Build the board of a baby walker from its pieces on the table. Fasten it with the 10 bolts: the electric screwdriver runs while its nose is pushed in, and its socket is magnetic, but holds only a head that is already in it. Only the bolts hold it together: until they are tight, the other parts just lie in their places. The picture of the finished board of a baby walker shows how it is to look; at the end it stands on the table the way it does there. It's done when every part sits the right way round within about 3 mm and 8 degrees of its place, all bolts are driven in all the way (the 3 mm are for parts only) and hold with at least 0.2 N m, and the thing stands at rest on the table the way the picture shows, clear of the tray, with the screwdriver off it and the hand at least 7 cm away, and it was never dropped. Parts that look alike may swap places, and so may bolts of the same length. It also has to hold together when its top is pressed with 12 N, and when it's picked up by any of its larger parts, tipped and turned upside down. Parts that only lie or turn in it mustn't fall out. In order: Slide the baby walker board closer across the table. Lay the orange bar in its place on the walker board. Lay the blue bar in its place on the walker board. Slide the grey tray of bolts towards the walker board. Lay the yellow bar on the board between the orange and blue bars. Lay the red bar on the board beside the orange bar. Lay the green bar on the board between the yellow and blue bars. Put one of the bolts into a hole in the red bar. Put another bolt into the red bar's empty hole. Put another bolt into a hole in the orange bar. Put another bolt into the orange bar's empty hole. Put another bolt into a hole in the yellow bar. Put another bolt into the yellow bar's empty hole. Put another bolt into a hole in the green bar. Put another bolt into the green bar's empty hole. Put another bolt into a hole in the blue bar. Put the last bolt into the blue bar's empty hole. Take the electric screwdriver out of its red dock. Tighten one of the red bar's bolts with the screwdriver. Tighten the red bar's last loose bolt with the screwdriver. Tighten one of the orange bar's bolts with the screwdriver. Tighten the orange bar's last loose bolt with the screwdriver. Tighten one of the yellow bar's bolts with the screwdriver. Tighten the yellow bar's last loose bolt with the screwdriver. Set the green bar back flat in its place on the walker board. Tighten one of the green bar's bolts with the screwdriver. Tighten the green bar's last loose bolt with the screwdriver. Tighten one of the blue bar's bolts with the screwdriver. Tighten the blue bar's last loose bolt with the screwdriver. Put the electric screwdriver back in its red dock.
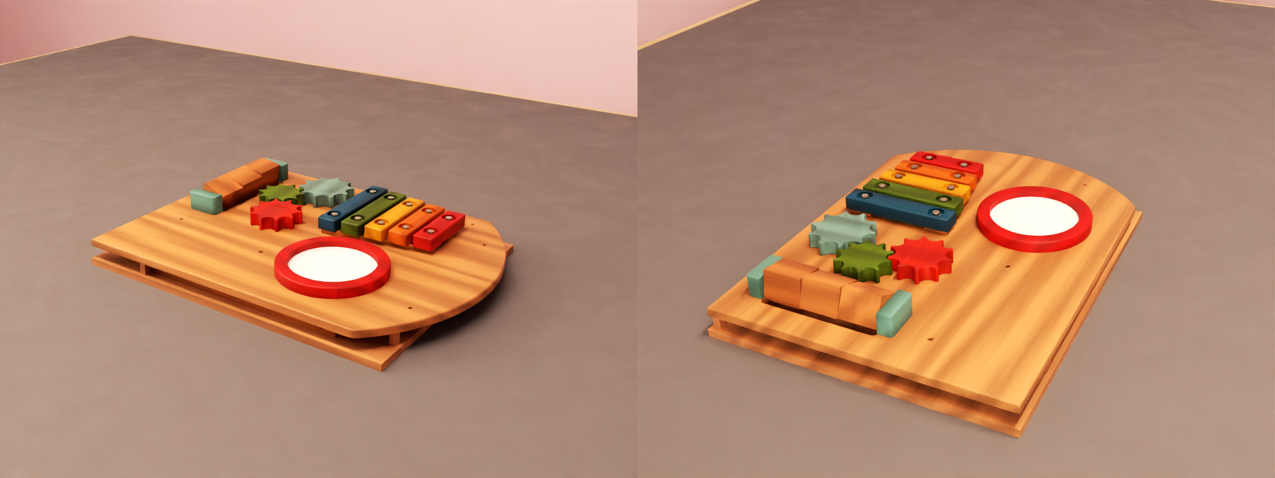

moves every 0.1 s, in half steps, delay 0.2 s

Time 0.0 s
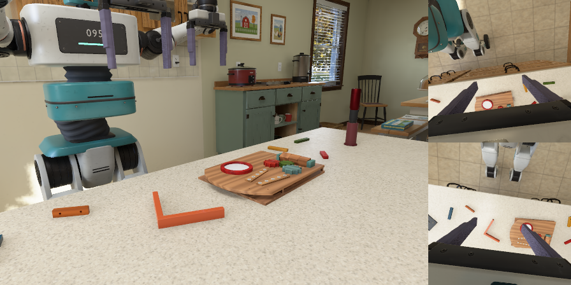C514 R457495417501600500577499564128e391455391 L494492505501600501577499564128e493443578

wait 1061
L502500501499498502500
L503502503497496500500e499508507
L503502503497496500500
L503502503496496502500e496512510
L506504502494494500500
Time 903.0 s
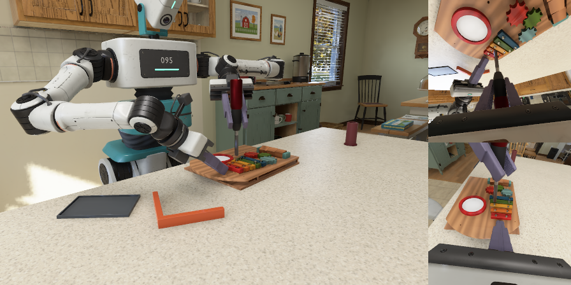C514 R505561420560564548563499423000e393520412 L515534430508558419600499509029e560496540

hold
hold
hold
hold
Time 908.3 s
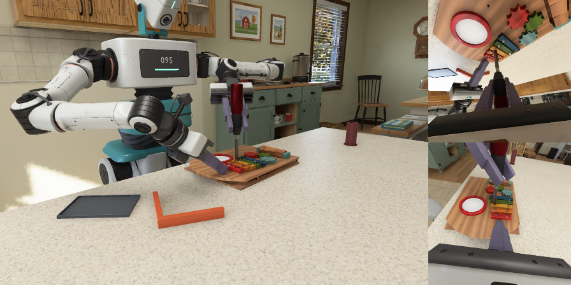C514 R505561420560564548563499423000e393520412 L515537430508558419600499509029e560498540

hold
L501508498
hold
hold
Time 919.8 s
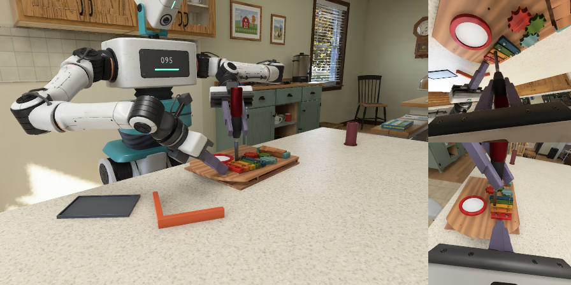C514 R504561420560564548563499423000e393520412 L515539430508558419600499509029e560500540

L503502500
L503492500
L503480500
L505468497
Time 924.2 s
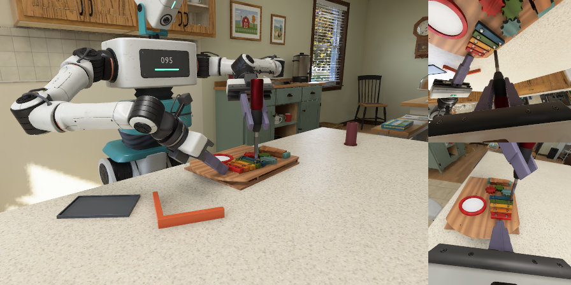C514 R505561420560564548563499423000e393520412 L528534423508558419600499509029e561495543

hold
hold
hold
hold
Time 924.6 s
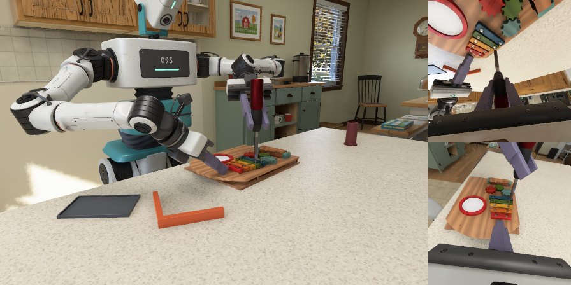C514 R505561420560564548563499423000e393520412 L528534423508558419600499509029e561495543

hold
hold
hold
hold
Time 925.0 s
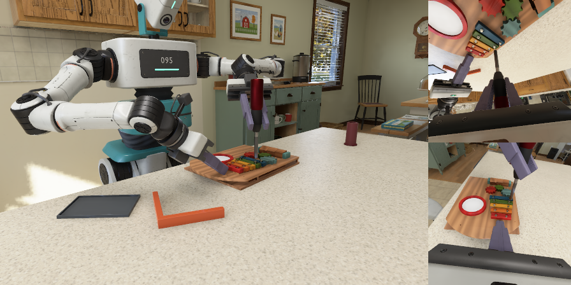C514 R505561420560564548563499423000e393520412 L528534423508558419600499509029e561495543

hold
hold
hold
hold
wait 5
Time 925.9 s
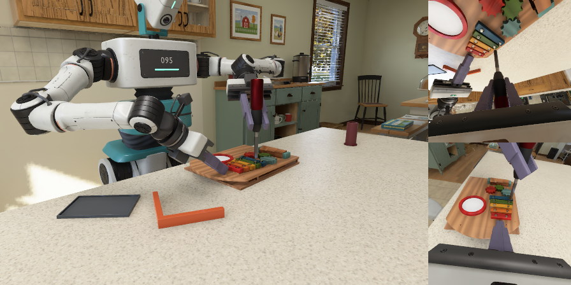C514 R505561420560564548563499423000e393520412 L528534423508558419600499509029e561495543

hold
hold
hold
hold
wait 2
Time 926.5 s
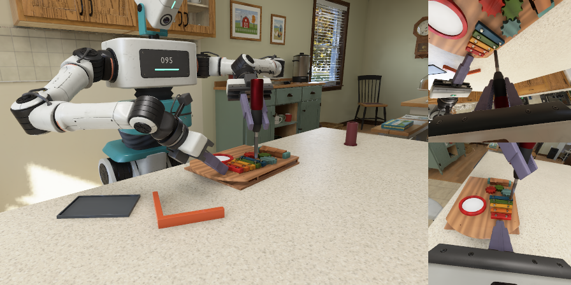C514 R505561420560564548563499423000e393520412 L528534423508558419600499509029e561495543

hold
hold
hold
hold
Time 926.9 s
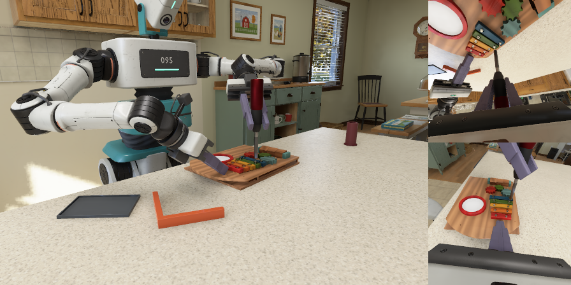C514 R505561420560564548563499423000e393520412 L528534423508558419600499509029e561495543

hold
hold
hold
hold
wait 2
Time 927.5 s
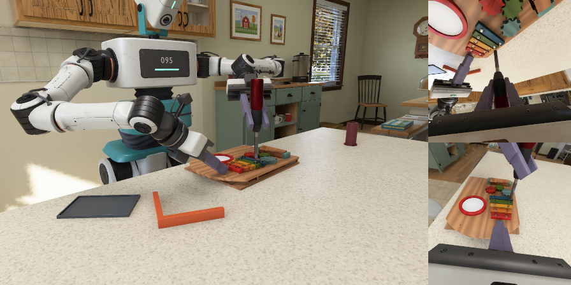C514 R505561420560564548563499423000e393520412 L528534423508558419600499509029e561495543

hold
hold
hold
hold
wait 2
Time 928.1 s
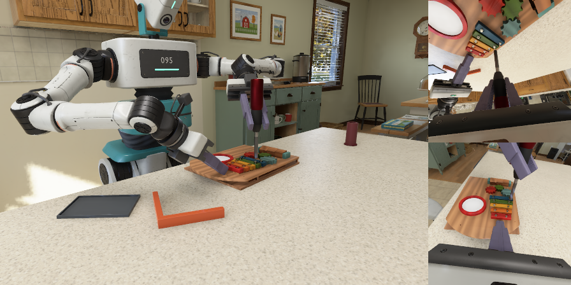C514 R505561420560564548563499423000e393520412 L528534423508558419600499509029e561495543

hold
hold
hold
hold
hold
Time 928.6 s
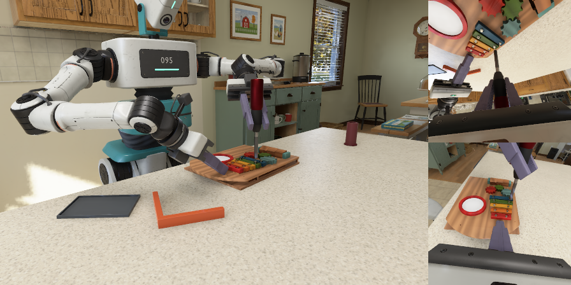C514 R505561420560564548563499423000e393520412 L528534423508558419600499509029e561495543

hold
hold
hold
hold
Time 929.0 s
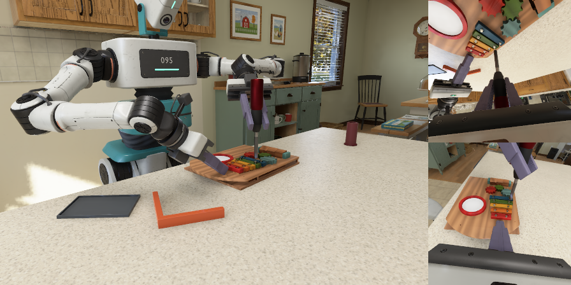C514 R505561420560564548563499423000e393520412 L528534423508558419600499509029e561495543

hold
hold
hold
hold
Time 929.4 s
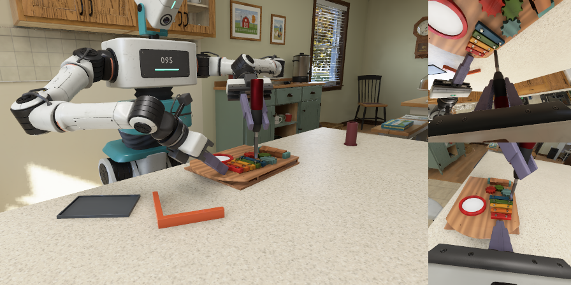C514 R505561420560564548563499423000e393520412 L528534423508558419600499509029e561495543

hold
hold
hold
hold
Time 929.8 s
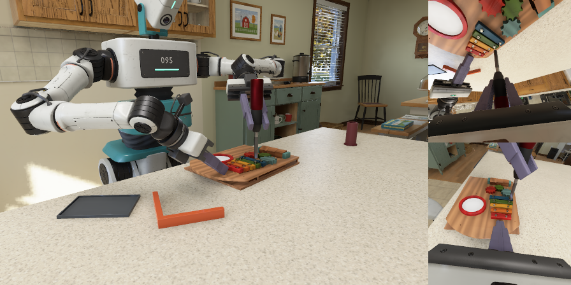C514 R505561420560564548563499423000e393520412 L528534423508558419600499509029e561495543

hold
hold
hold
hold
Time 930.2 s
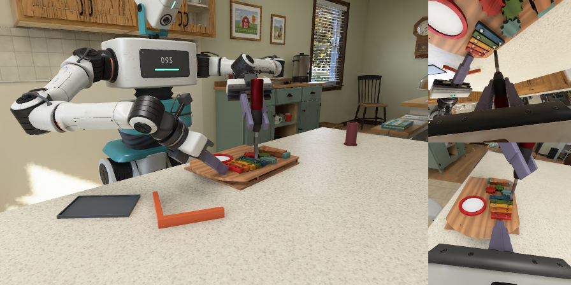C514 R505561420560564548563499423000e393520412 L528534423508558419600499509029e561495543

hold
hold
hold
hold
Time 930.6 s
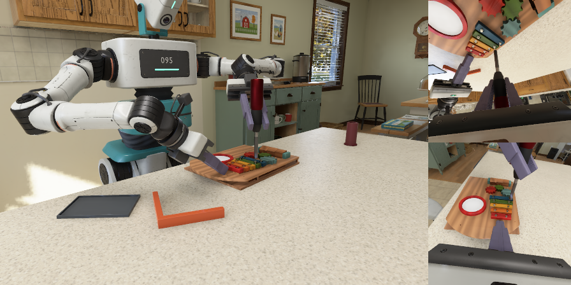C514 R505561420560564548563499423000e393520412 L528534423508558419600499509029e561495543

hold
hold
hold
hold
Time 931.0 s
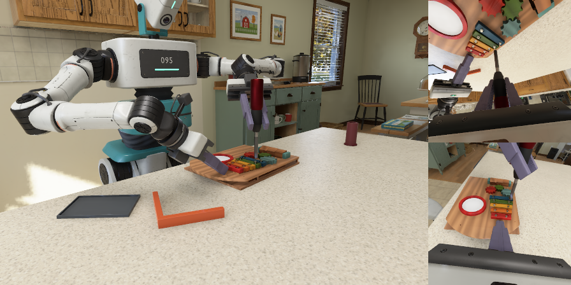C514 R505561420560564548563499423000e393520412 L528534423508558419600499509029e561495543

hold
hold
hold
hold
